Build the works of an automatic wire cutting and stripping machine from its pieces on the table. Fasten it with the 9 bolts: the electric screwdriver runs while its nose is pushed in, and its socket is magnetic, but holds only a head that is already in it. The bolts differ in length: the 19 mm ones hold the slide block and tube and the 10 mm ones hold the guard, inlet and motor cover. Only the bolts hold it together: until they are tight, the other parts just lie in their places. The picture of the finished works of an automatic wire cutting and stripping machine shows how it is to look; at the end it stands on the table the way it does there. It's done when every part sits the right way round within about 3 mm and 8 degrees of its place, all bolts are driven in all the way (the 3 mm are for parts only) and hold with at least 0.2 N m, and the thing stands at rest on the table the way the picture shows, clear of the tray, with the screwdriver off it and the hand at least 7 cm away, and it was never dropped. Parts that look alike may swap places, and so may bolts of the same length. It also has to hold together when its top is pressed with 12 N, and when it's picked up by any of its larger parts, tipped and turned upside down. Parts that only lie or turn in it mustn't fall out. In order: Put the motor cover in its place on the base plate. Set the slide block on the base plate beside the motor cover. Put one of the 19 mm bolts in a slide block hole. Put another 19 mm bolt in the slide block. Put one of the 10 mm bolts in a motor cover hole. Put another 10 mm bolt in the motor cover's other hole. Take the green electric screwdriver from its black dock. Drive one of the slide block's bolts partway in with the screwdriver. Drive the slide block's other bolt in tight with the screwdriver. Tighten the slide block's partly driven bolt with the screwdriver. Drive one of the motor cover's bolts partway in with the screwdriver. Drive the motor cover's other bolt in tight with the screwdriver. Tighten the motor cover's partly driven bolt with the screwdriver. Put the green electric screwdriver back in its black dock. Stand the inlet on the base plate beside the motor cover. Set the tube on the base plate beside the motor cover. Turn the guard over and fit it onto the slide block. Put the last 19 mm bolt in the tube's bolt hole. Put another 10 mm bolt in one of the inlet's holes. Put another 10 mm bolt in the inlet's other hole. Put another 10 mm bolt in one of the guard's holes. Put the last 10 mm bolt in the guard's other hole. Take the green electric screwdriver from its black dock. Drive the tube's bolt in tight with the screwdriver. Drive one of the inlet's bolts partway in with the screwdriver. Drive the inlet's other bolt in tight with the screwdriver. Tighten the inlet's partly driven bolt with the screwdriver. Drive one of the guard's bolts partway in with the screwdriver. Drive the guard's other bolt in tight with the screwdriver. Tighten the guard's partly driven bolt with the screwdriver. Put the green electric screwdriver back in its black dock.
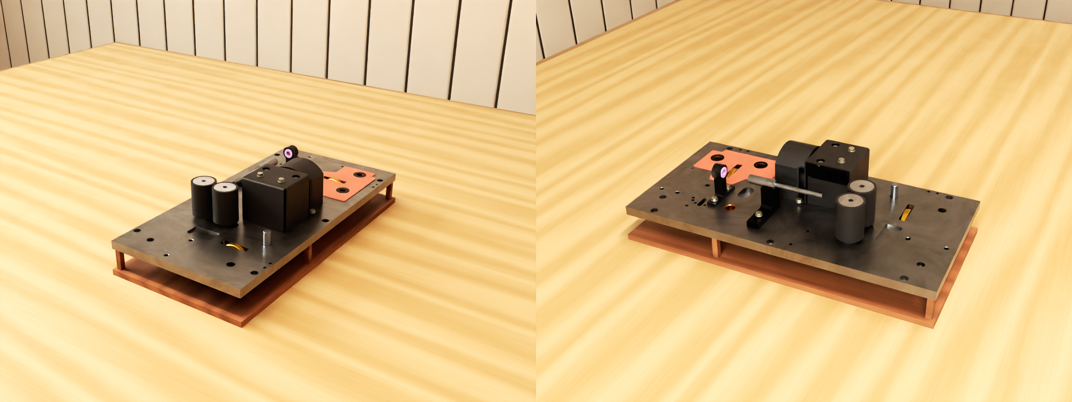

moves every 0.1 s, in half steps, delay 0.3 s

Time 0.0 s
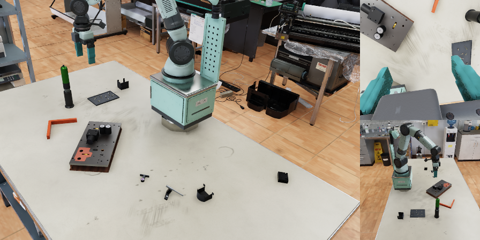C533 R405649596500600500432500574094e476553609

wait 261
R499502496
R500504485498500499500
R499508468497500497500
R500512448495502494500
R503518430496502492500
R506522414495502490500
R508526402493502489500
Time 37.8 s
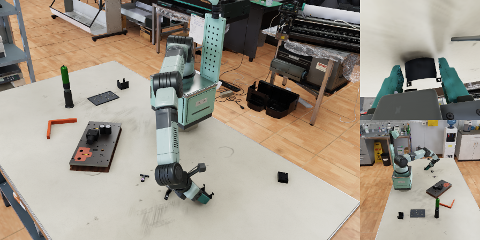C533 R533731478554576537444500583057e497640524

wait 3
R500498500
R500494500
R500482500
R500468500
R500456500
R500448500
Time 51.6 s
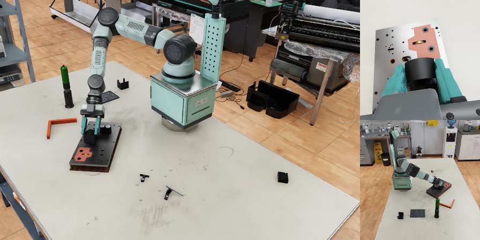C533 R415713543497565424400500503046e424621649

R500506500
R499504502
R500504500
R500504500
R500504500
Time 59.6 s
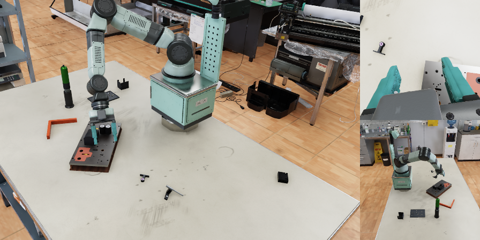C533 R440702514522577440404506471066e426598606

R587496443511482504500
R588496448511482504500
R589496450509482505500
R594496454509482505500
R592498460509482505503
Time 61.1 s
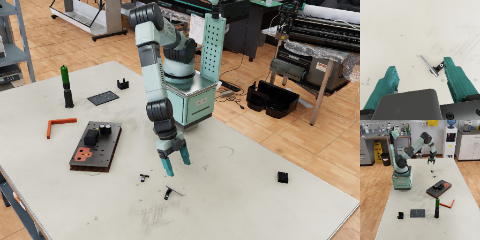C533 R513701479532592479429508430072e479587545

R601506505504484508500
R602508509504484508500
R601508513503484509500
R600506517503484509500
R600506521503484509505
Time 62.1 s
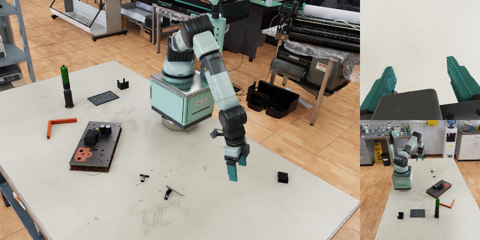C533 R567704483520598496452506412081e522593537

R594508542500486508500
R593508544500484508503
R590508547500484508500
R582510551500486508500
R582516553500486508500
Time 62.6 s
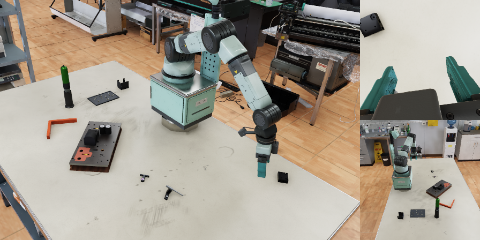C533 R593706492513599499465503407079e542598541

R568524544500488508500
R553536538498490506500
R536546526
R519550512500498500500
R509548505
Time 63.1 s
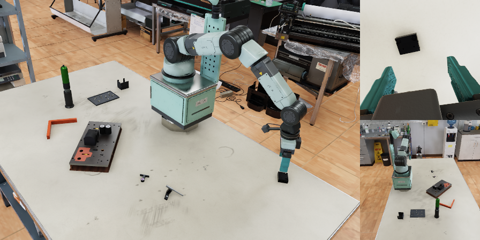C533 R615710505505600500477501403082e560605547

R504534501
R500520500
R501506498
hold
hold
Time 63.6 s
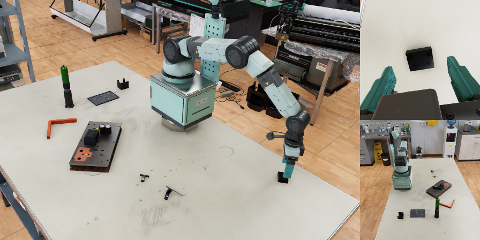C533 R620722509503600500480500402082e565614548

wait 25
R500502500500500500503
R500504500
R498506499500500500493
R497506501
R497508501500500500486
R497510501
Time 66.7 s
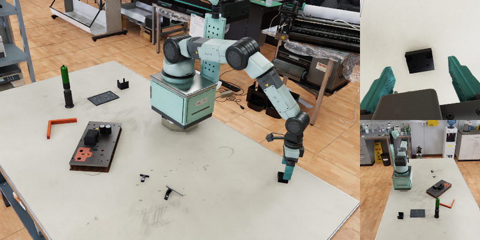C533 R620723509504600500480500402085e566615548

R498512499500500500496
R500510500
R500510500500500500496
R500510500
R500510500500500500496
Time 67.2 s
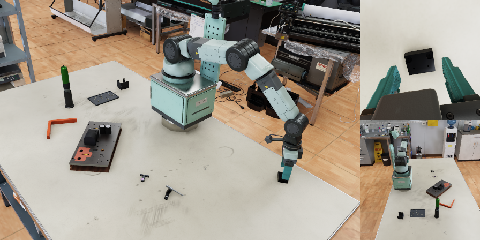C533 R619726509504600500480500402067e566616547

R502510501
R502510501
R500510500
R500510500
R500510500
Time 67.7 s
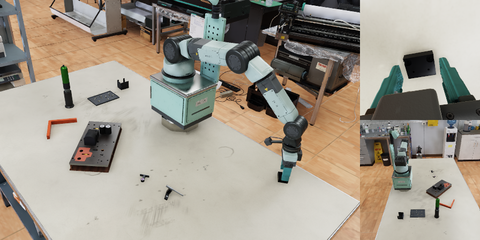C533 R620728509504600500480500402059e566619547

R500512500500500500503
R501512498
R500510500
R500506500501500498496
R500504500
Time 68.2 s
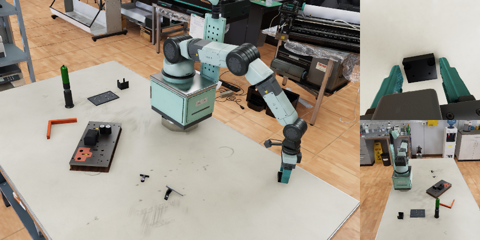C533 R620731509504600500480500402059e567621547

R500502500500500500500
hold
hold
hold
hold
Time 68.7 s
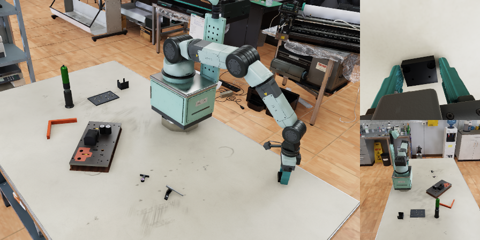C533 R620733509504600500480501402058e567622547

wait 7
R500500500500500500479
hold
hold
hold
hold
hold
hold
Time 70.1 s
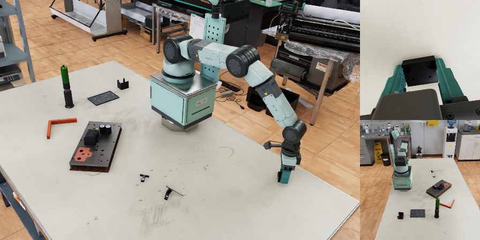C533 R620733509504600500480501402048e567622547

R500498500
R500494500
R500482500
R500468500
R500454500
R500446500
R500452500
R502466501
R501482503
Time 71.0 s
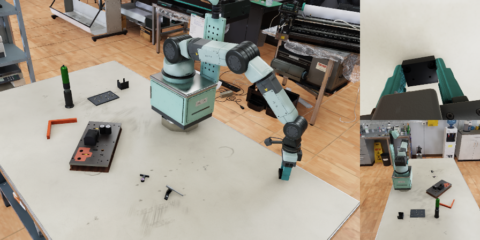C533 R620727509504600500480501402048e566617547

R500492500
hold
hold
hold
hold
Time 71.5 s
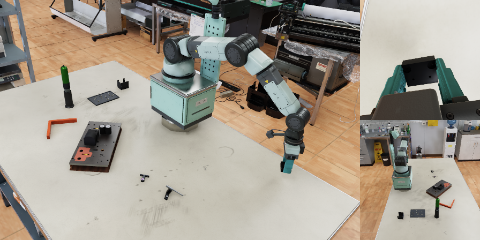C533 R620719509504600500480501402048e564612548

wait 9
R495498496
R487498489500502500500
R471494478500506500500
R454490467500508500500
R436488457500510500500
R421486450500514500500
R414486448500516500500
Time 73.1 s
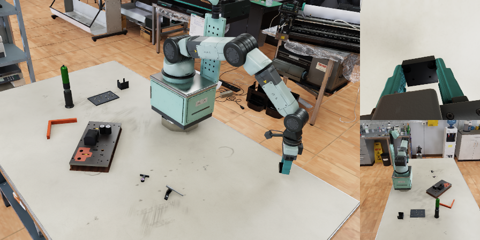C533 R617719507504600500478501402048e563611547

R411484449500514500500
R406486454499514502500
R410486461499516502500
R403486461500516500500
R403484463500516500500
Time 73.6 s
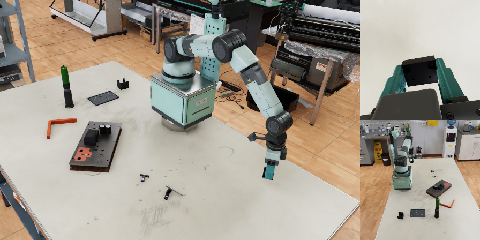C533 R596715494504600499466500406048e550605541

R401484467502516501500
R400486471502516501500
R402488478500516500500e451478495
R398486478499516502500
R397486480499516502500
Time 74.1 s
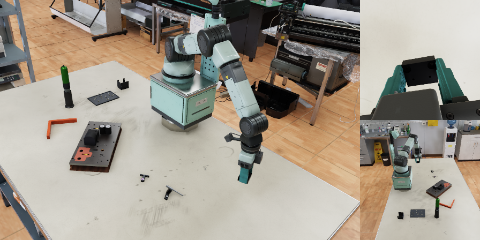C533 R570711484503600499453500412048e535599537

R395488486500516500500
R394488492500516500500
R394488496500516500500
R395490501500516500500
R396488505500516500500
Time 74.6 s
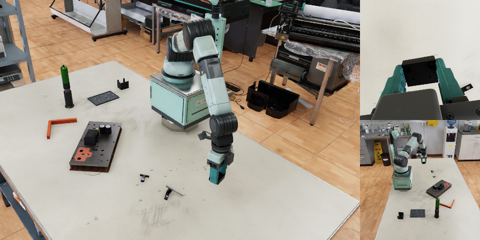C533 R543708479503600498440500420048e520594536

R396488509502518501500
R398488512501518503500
R398490518501516503500
R401492521500516500500
R400492525500518500500
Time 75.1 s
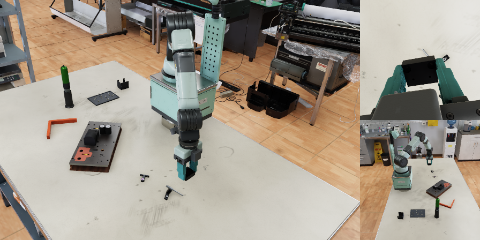C533 R515705479503600498429500430048e505589538

R399494529500518500500
R403494535500518500500
R404494539500518500500
R403494543500518500500
R405496548502518501500
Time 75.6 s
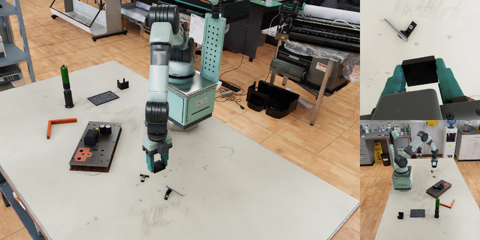C533 R488704486502600498418500442048e490585543

R409496551502518501500
R411498556500518500500
R414498561500518500500
R417500564500518500500
R421500565500518500500
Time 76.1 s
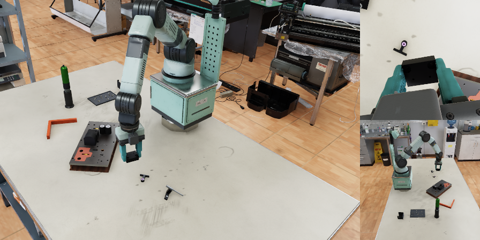C533 R463703497501600498410500456048e477582550

R423502570502518501500e467492532
R427502573502520501500
R432502577500520500500
R436500578500520500500
R436500583500520500500
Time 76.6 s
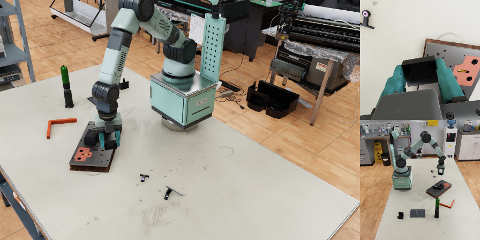C533 R441703515501600498404500472048e466579559

R442502584502518501500
R447504588502520501500
R455510582500518500500
R466518569500514500500
R474526555500512500500
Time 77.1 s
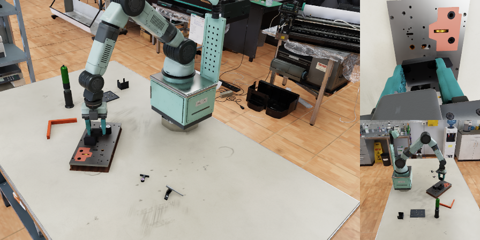C533 R424703536501600498401501490048e456577571

R485532535
R493532517500504500500
R498530506
R497520501
R498512499
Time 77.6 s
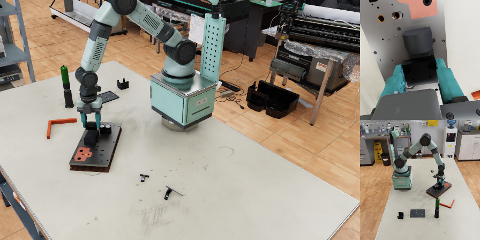C533 R415709553501600498400501503048e448580578

hold
R500502500
hold
hold
hold
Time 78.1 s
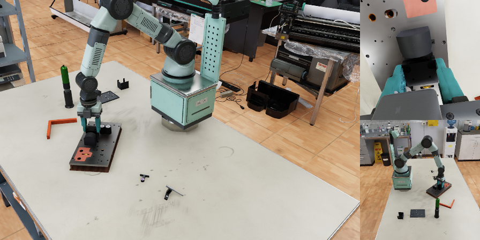C533 R415714554501600498400501503048e445583577

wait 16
R500500500
R500502500
R500504500
R500504500
R499502502
R500504500
R500504500
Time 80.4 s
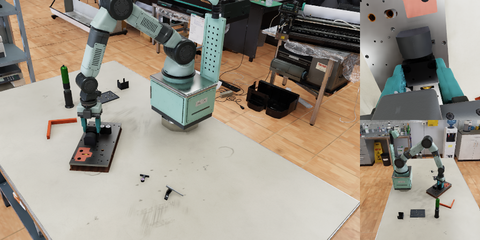C533 R415715554501600498400501503048e445584577

R500498500
hold
R500500500
hold
hold
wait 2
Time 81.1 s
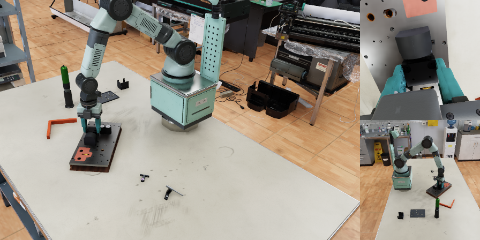C533 R415715554501600498400501503048e445584577

hold
hold
hold
hold
hold
hold
R500500500500500500514
R500500500500500500508
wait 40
R500498500
R500496500
R500488500500500500505
R500474500
R497462503
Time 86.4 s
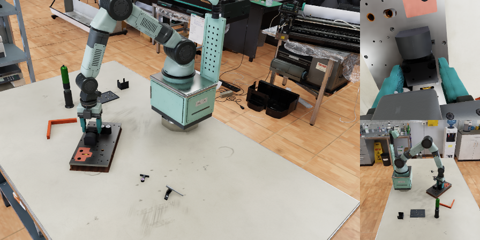C533 R415715554501600498400501503056e445584577

R494452511500504500500
R489448522501512498504
R479452540503524497500
R469460557504534495503
R463470577505544491500
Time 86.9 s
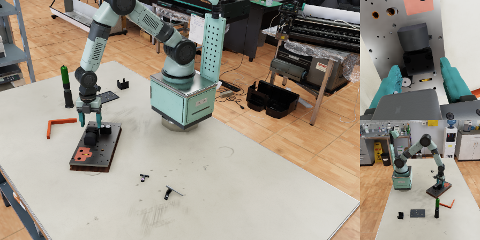C533 R414708555500600498400500504061e448578580

R462480587505550491503
R461486597507554492500
R464488600507554492503
R473492600507552490500
R476494604507554490504
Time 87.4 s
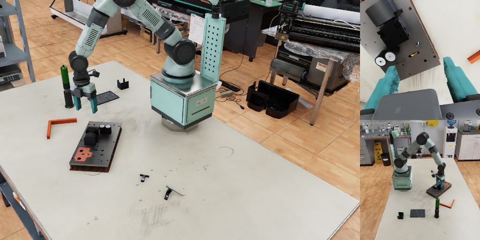C533 R407698571506600500407505537071e449574589

R482496605505554491500
R485500607505554491503
R493504603507552490500
R497506604507554490503
R502508601507552492500
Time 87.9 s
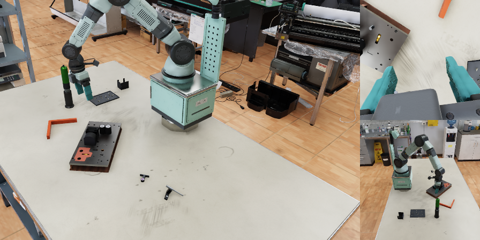C533 R399696599515599501438509578078e443575600

R507512603506552489504
R513514605506554489500
R518518602506552489503
R523520600506552489500
R526522590506548489500
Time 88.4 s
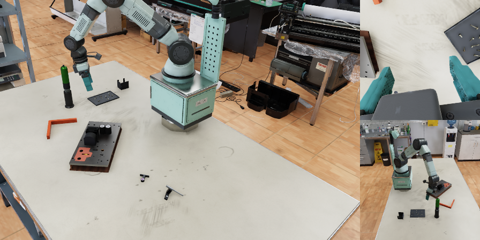C533 R399697627524597497483508598088e437580611

R525520581506542489500
R522516564504534493503e484526531
R517512545504524495500
R511508526501514496500
R505502512501506498500
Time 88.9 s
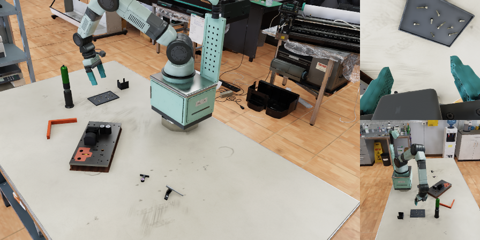C533 R405703652530595489529502596091e432588624

hold
hold
hold
hold
hold
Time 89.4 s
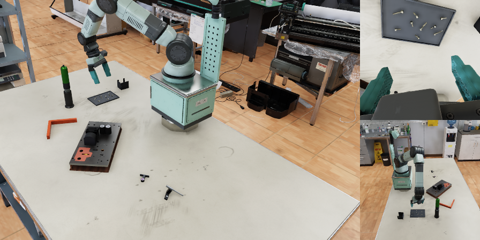C533 R408704658531594486541500591094e431590627

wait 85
R497500501499506502500
R496502501499512502492
R494504500497520503500
R492506500494530506488
R490506499491540508500
R488508498489546507492
R485508500486550504500
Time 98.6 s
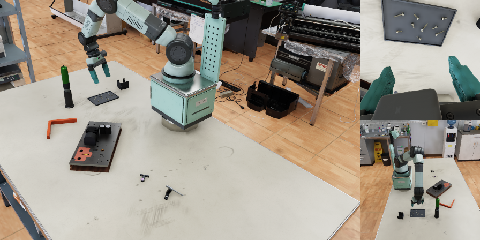C533 R407705658529594483548501588086e431591629

R485508500484552503492
R485510500483552501500
R485510500481550500491
R485510500480550498500
R487510500478548495492
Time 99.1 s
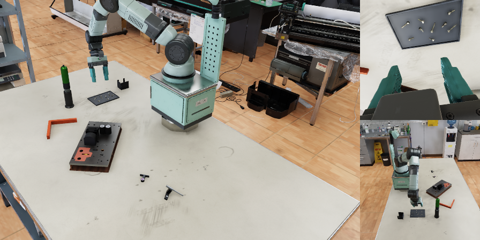C533 R404707658512592464580512559062e432592638

R487510500475548494500
R485510500473546492492
R485510500471546491500
R485510500470544488494
R489516503472538489500
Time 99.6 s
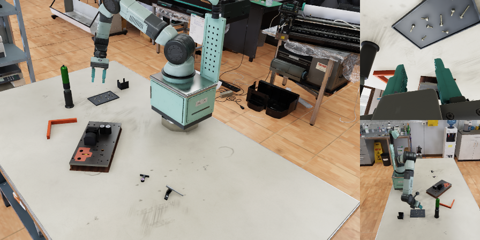C533 R400709658494583445598516515045e433597649

R489522501476532490497
R491530501480524491500
R496536501485518493500
R498538499492510498500
R500538500
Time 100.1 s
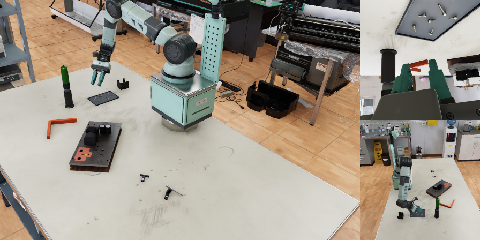C533 R396713658478569431597505475028e434606659

R500530500500500500500
R500520500
R500512500
hold
hold
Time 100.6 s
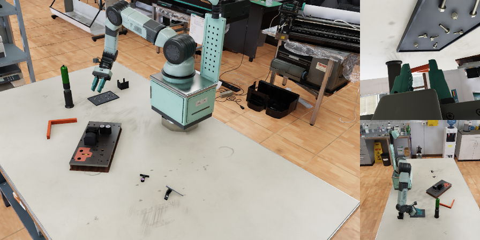C533 R396723658474564428594500466028e433616664

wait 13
R500500500500500500503
R498504499
R499510497500500500491
R497514495
R496518492500500500486
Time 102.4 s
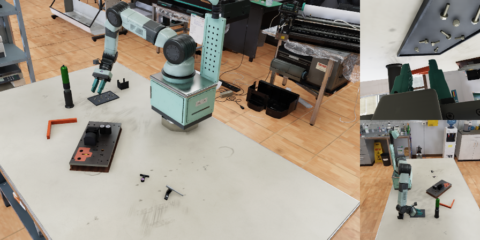C533 R396724658474564428594500466028e433617664

R496518492
R498516493
R497510495
R499508497
hold
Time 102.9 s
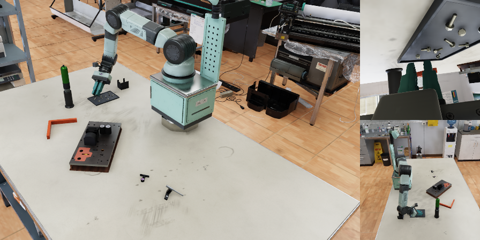C533 R395728657474564428594500466013e432620664

R500500500500500500503
hold
R500500500500500500497
hold
hold
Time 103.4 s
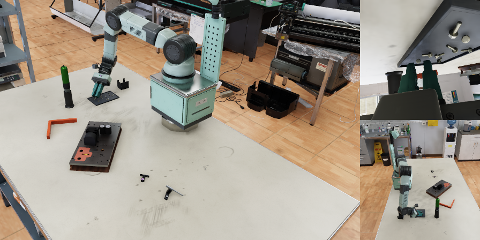C533 R394730656474564428594500466014e432621664

hold
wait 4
R500504500
R500506500
R500508500
R500506500
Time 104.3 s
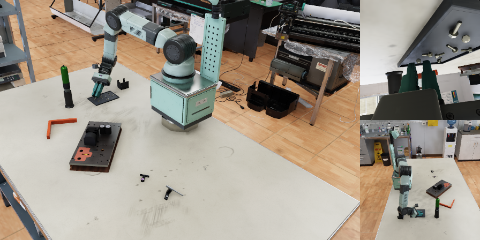C533 R394730656474564428594500466011e432621664

R500500500
hold
hold
hold
hold
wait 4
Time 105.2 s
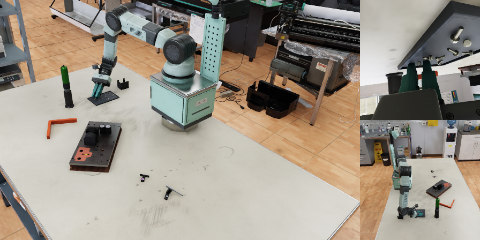C533 R394731656474564428594500466011e432622664

hold
hold
R500500500500500500489
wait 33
R500496500
R500492500
R500480500
R501468498
